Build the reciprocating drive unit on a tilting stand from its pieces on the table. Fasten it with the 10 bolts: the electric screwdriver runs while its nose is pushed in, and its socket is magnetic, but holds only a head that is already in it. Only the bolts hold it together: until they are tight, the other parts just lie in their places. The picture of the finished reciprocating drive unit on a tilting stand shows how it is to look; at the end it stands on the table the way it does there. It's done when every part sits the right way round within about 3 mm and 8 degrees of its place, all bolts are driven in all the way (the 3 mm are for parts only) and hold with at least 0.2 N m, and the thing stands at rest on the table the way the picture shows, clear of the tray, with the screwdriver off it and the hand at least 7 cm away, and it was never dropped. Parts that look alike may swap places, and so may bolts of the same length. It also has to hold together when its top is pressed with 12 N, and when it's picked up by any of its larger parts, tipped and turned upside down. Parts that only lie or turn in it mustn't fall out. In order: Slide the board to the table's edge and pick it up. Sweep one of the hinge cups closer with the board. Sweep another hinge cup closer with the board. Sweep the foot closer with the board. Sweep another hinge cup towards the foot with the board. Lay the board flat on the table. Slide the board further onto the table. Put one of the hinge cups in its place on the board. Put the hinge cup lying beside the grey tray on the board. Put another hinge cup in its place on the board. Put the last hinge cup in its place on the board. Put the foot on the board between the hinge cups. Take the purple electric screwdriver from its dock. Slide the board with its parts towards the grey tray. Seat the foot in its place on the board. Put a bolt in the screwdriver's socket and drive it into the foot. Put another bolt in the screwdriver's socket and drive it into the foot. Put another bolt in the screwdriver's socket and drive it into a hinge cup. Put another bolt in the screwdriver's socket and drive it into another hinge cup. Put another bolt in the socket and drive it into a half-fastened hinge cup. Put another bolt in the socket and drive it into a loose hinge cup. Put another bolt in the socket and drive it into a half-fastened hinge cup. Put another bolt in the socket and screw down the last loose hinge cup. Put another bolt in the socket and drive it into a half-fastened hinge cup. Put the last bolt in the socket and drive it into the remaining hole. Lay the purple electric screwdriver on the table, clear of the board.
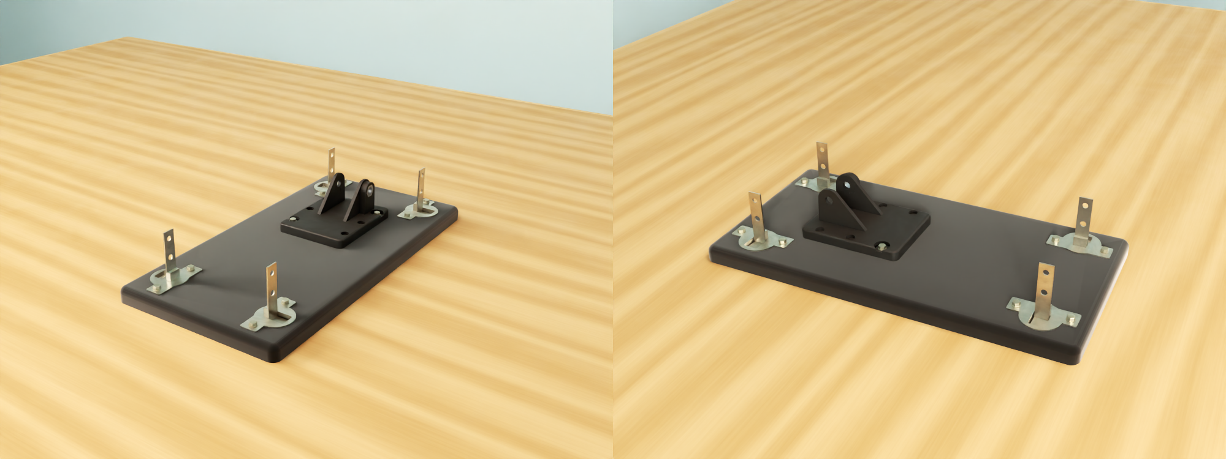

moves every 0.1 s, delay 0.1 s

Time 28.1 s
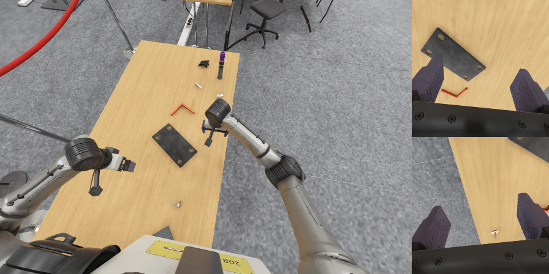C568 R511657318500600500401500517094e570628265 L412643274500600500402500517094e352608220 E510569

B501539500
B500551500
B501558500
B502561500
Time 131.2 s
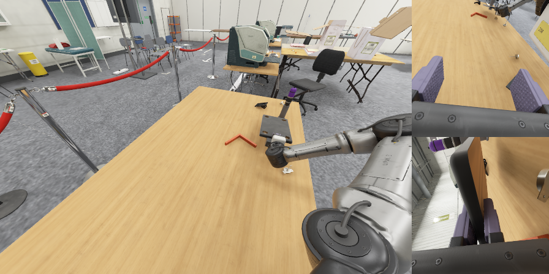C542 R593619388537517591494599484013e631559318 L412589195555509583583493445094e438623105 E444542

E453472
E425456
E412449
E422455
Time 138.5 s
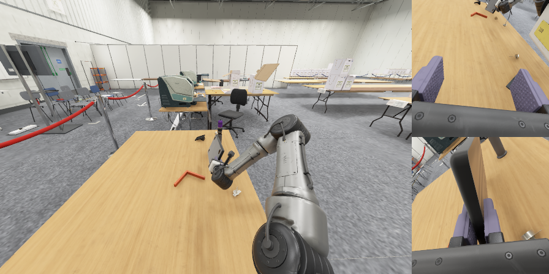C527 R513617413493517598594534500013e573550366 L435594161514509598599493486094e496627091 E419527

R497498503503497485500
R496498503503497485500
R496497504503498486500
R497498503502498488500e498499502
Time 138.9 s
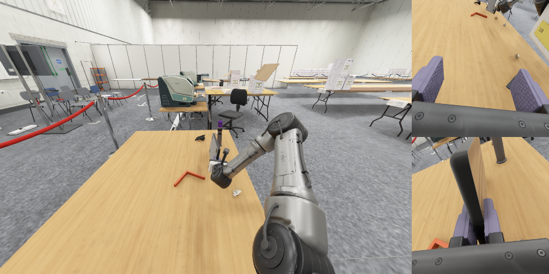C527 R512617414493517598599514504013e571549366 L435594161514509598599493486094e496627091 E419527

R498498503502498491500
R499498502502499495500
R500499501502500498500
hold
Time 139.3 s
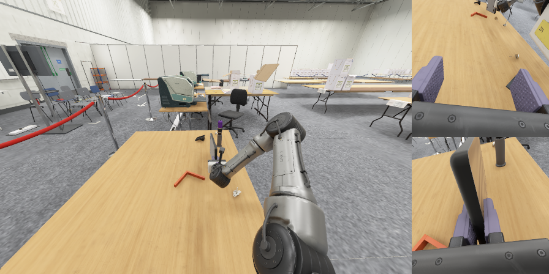C527 R511617415493518598600500507013e570549366 L435595161514509598599493486094e496628091 E419527

hold
R500498501502500500500
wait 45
R500499501
R500499504503500500500
R500498509
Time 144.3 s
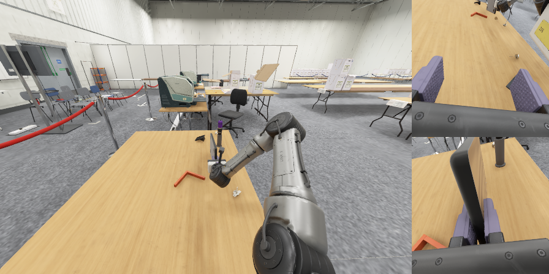C527 R511617415494517598600500506013e570549366 L435594161514509598599493486094e496628091 E419527

R499498515504500500500
R499498521
R499498528505499500500
R499497533506499500500
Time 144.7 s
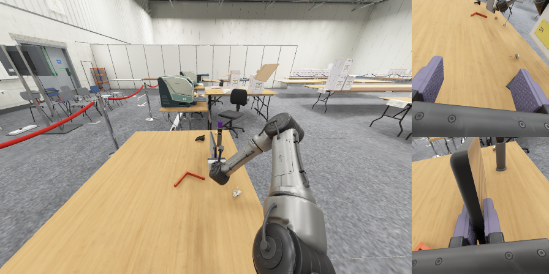C527 R511617421493515599600500507013e569550367 L435594161514509598599493486094e496628091 E419527

R499498535507500500500
R499497536506500501500
R498498536506499501500
R498498536507499500500
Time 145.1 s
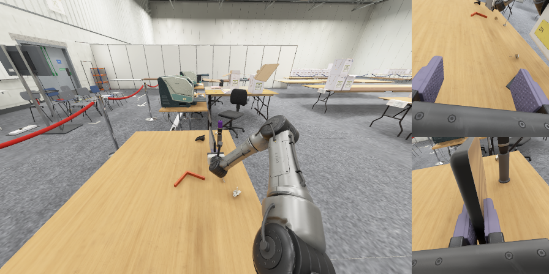C527 R510617438492508599600500508013e566554370 L435594161514509598599493486094e496628091 E419527

R498499536506500500500
R497499537506500501500
R497498538506499501500
R498498538507499500500
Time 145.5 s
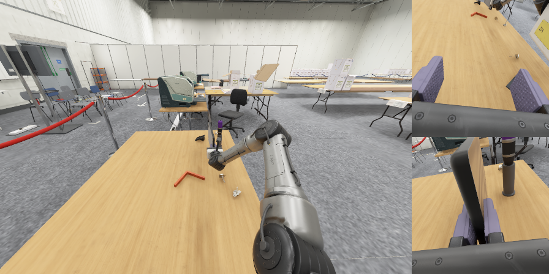C527 R508617454490501600600500510013e561561372 L435594161514509598599493486094e496628091 E419527

R499498537507500500500
R499499536506500501500
R499498535506500501500
R499498533506500500500
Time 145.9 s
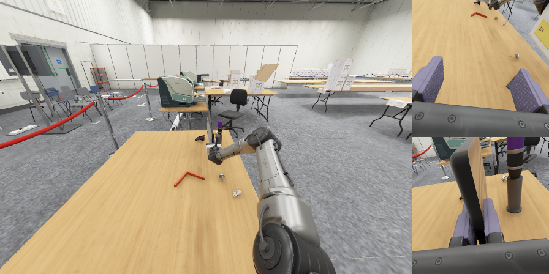C527 R508617470489495599599500511013e555570375 L435594161514509598599493486094e496628091 E419527

R499498528505500500500
R500498522505500501500
R500498515504500501500
R499498509503500500500
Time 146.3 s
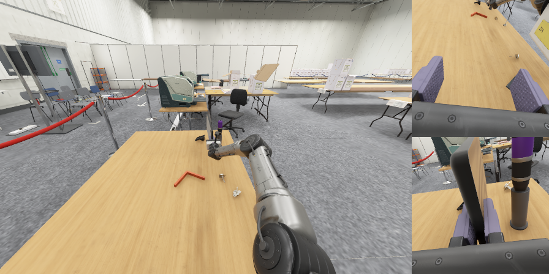C527 R507616480489490599599499511013e550577376 L435594161514509598599493486094e496628091 E419527

R500498504
hold
R500498501
hold
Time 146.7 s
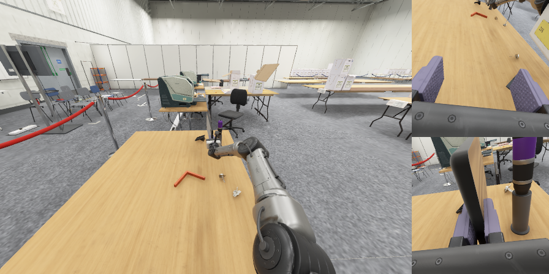C527 R507616482489490599599499511013e549579376 L435594161514509598599493486094e496628091 E419527

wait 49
R500499501
R500500501501499500500
R501500502499499500500
R502499503497499500500
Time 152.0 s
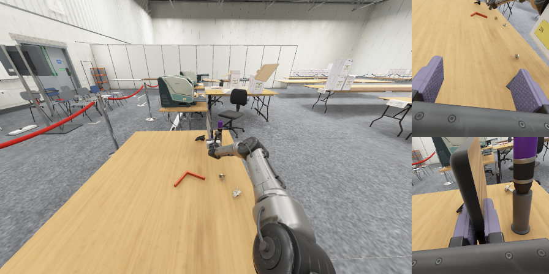C527 R507617483488492599599499512013e549579376 L435594161514509598599493486094e496628091 E419527

R501500504497499500500
R501500504497499500500
R501500504496499499500
R502500504496499499500
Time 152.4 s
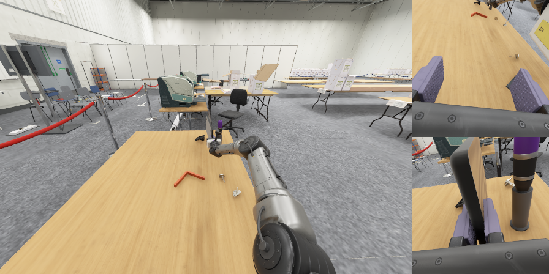C527 R508617484486499599599499514013e550578376 L435594161514509598599493486094e496628091 E419527

R503500504497499500500
R503500505497499500500
R502500505497499499500
R501500504497499499500
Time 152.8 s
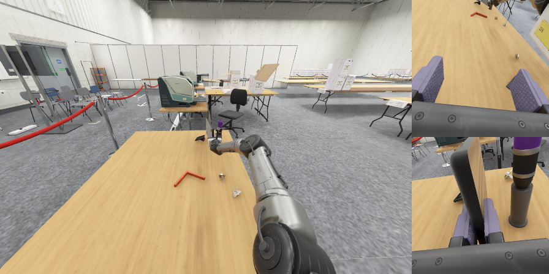C527 R509619486484510598599499516013e550576376 L435594161514509598599493486094e496628091 E419527

R501500502499499500500
R501499502500500500500
hold
hold
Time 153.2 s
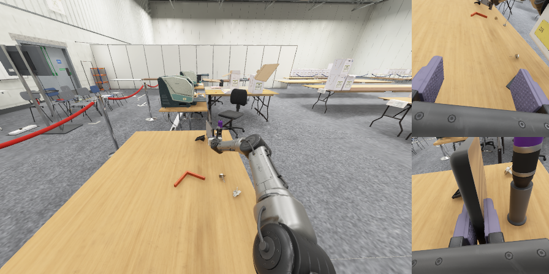C527 R509619486484514598599499517013e551576376 L435594161514509598599493486094e496628091 E419527

R499499501502500501500
hold
hold
hold
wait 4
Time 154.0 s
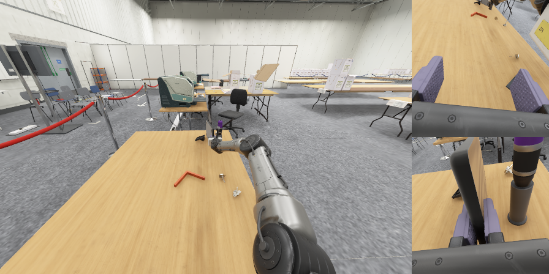C527 R509619486484514598599500517013e550576376 L435594161514509598599493486094e496628091 E419527

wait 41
R499498500
R497498500
R494498500
R491498500502499500500
R491498501502497500500
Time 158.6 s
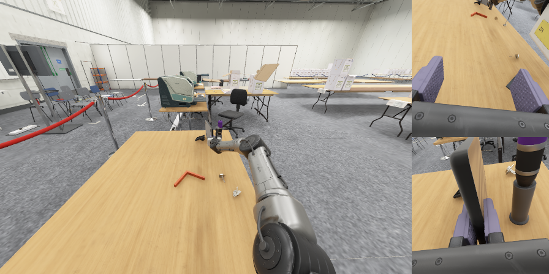C527 R507619486483514598599499517013e550577376 L435594161514509598599493486094e496628091 E419527

R492498502502495500500
R495498504502493500500
R496498506502490501500
R498498507502489501500
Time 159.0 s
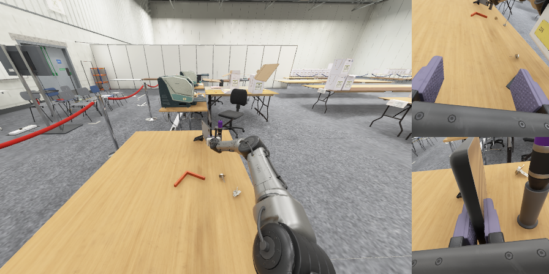C527 R504619487472513595596499529013e549578376 L435594161514509598599493486094e496628091 E419527

R498499506502489500500
R498499505502490500500
R497498505502490501500
R494498504502490501500
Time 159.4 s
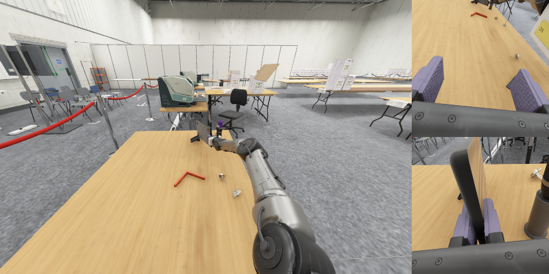C527 R503619489458513590590499543013e548580376 L435594161514509598599493486094e496628091 E419527

R488499501501490500500
R483499498501491501500
R481500495502491501500
R479500493502491502500
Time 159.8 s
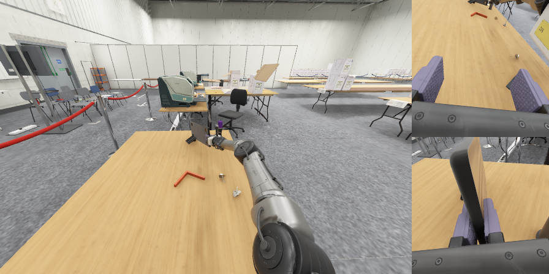C527 R498619488445514582583499555013e545584376 L435594161514509598599493486094e496628091 E419527

R479499493501491502500
R479498492501491501500
R479498491502490501500
R480498490502490501500
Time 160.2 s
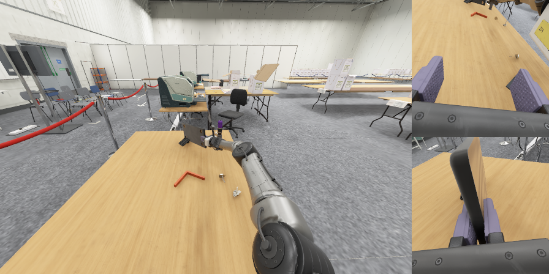C527 R488619483432514572573499568013e543586376 L435594161514509598599493486094e496628091 E419527

R481499490501491501500
R481499490501491502500
R481498489501490502500
R481497487501489501500
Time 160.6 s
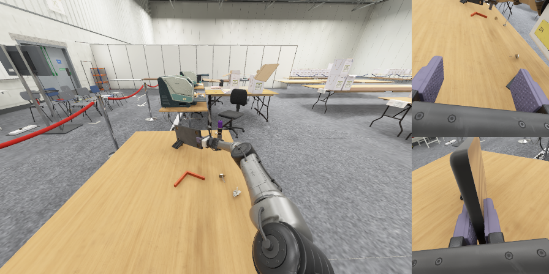C527 R481619478424514563564499577013e542586376 L435595161514509598599493486094e496628091 E419527

R481496487501489501500
R481495487501490501500
R482493488500491500500
R483492486500492500500
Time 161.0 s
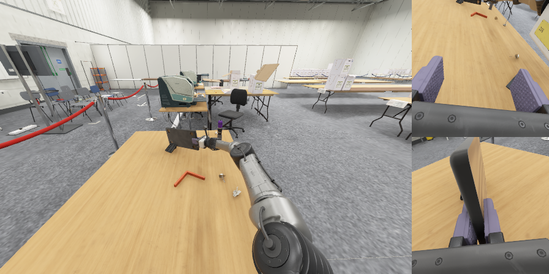C527 R472618471414517549549499587013e541586376 L435594161514509598599493486094e496628091 E419527

R484492485500494500500
R485494484500496500500
R486495483500497500500
R487495481500498501500
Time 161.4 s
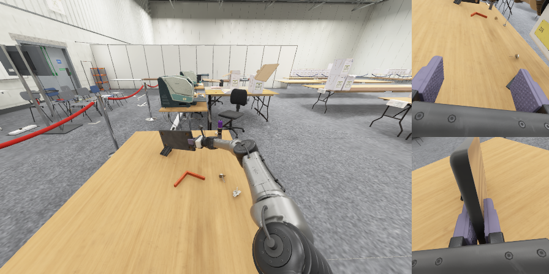C527 R467616465412519544544498590013e544583376 L435595161514509598599493486094e496628091 E419527

R488495480499498501500
R490495481
R489496481
R489497481
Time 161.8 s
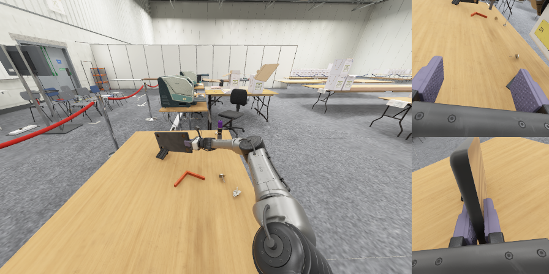C527 R462615456412521542543499590013e549578376 L435594161514509598599493486094e496628091 E419527

R489498480e510498498
R489498480 Le501498499
R489499480500498502500e508500499
R490498481
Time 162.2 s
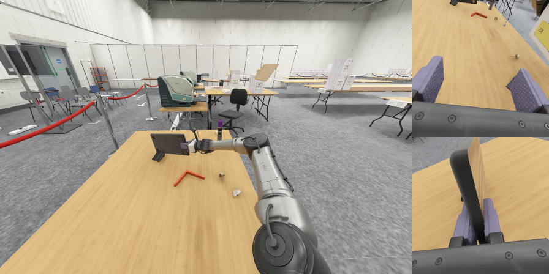C527 R457614446412521542543500591013e554574375 L435593161514509598599493486094e496626091 E419527

R489499480
R489496481501500502500
R489498481
R489498480
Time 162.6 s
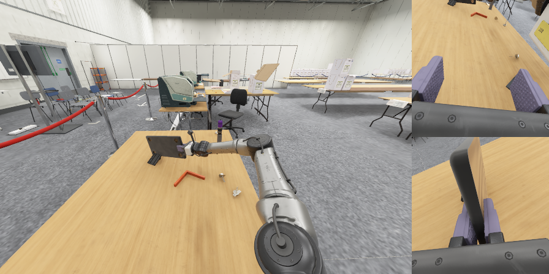C527 R453614438412521542543499590013e556575375 L435594161514509598599493486094e496627091 E419527

R489499478
R489499478501499502500
R489498478
R490498479
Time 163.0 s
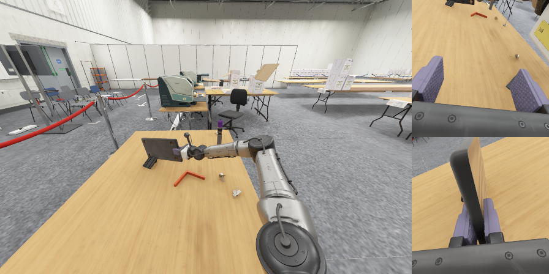C527 R449614429411521542542499591013e558576375 L435594161514509598599493486094e496627091 E419527

R489499478
R489499478
R489499478
R488498479
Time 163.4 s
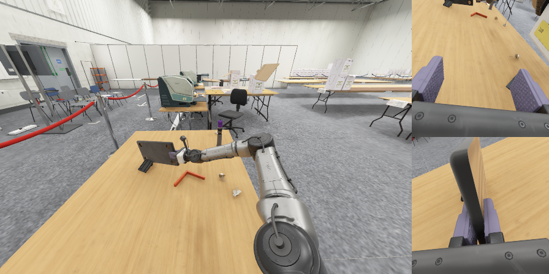C527 R445615419411521542542499591013e557573375 L435594161514509598599493486094e496627091 E419527

R487498479
R488497479
R489497479
R489497479
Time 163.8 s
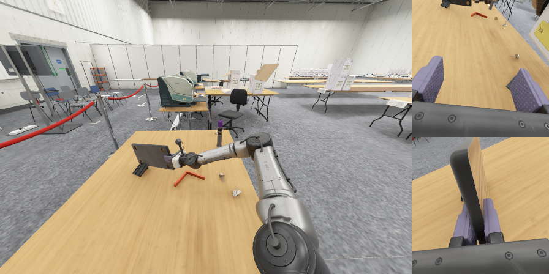C527 R441615411412521542543499590013e555573375 L435594161514509598599493486094e496627091 E419527

R489497479
R488497479
R488497479
R488498479
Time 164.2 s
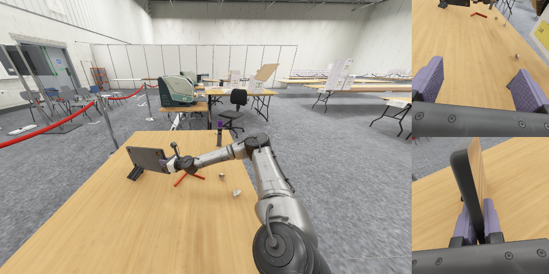C527 R436614402412521542543499590013e553574375 L435594161514509598599493486094e496627091 E419527

R489498479
R490498480
R490498482
R492498486
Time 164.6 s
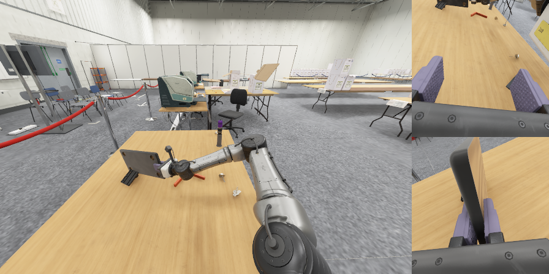C527 R432614393411521542542499591013e550576376 L435594161514509598599493486094e496627091 E419527

R495497491
R497497495
hold
hold
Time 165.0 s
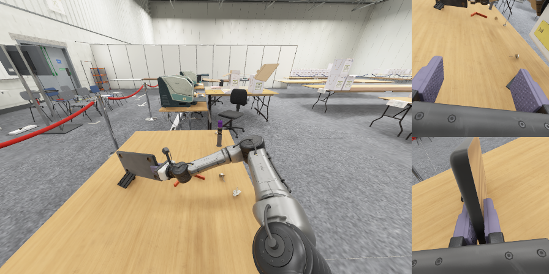C527 R431614390411521541542499591013e549577376 L435594161514509598599493486094e496627091 E419527

hold
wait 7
R499498500501501502500
hold
hold
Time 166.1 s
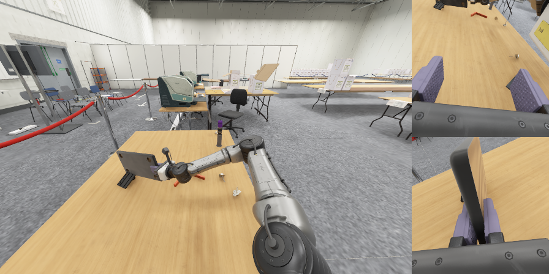C527 R431614389412520542543499590013e549577376 L435594161514509598599493486094e496627091 E419527

hold
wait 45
R500498502
R501498504
R503497506
